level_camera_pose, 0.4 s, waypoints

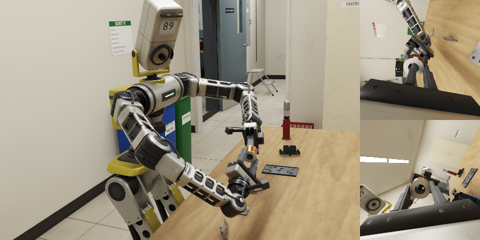R 209 449 1202, 39 -42 82, 60 79 12, 48. L 219 453 1236, -19 29 -94, 13 96 26, 17. Base. Camera 667, -1 25 97, 100 6 0
R552612551539458582560579512048 L555613559481529406513596526017 B500500500

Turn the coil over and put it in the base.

R552612551538458582560579512064 L555613559481529406513595527013
